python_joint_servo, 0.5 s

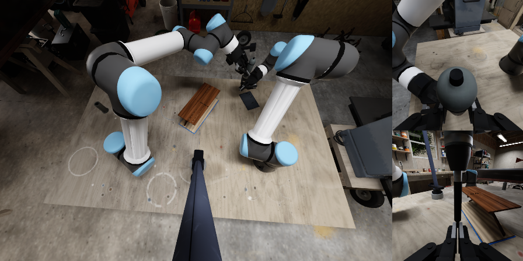R joints -13 36 89 46 58 6, 497 -257 149, -69 71 -16, 71 70 0, 2. L joints 34 26 81 128 46 -62, 483 -231 303, -18 -72 -68, -97 25 -1, 31. Camera -103 4 839, 37 3 -93, 7 -100 0
right.servo_j([-0.234, 0.621, 1.557, 0.796, 1.019, 0.101])
right.gripper.move(0.002)
left.servo_j([0.597, 0.454, 1.414, 2.227, 0.808, -1.079])
left.gripper.move(0.031)

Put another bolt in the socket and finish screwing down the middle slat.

right.servo_j([-0.229, 0.623, 1.548, 0.794, 1.027, 0.101])
right.gripper.move(0.000)
left.servo_j([0.597, 0.455, 1.414, 2.227, 0.810, -1.080])
left.gripper.move(0.010)
